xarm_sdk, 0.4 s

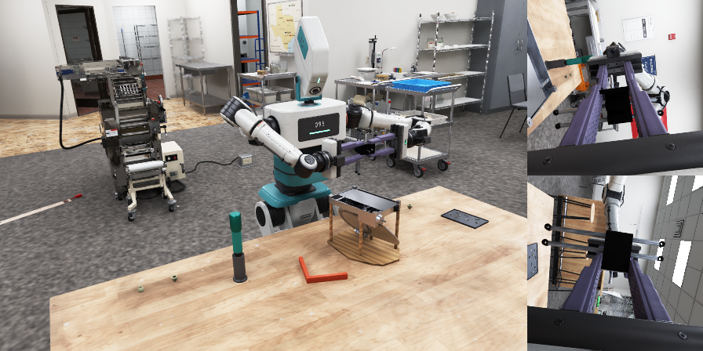R 434 -25 343, -17 99 -1, 0 1 100, 38. L 442 21 343, 9 -100 0, 0 0 100, 37. Base. Camera 1533 -942 768, -85 41 -34, 45 89 -5
right.set_servo_cartesian([433.9, -25.3, 343.0, 90.3, -0.1, -170.1])
right.set_gripper_position(251)
left.set_servo_cartesian([441.9, 21.1, 342.6, 89.7, 0.0, 5.1])
left.set_gripper_position(249)
base.move(0.0, 0.0, 0.0)

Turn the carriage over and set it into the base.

right.set_servo_cartesian([433.9, -25.4, 342.9, 90.2, 0.0, -170.2])
right.set_gripper_position(184)
left.set_servo_cartesian([441.7, 21.0, 342.6, 89.7, 0.1, 5.1])
left.set_gripper_position(361)
base.move(-0.2, 0.0, 0.0)
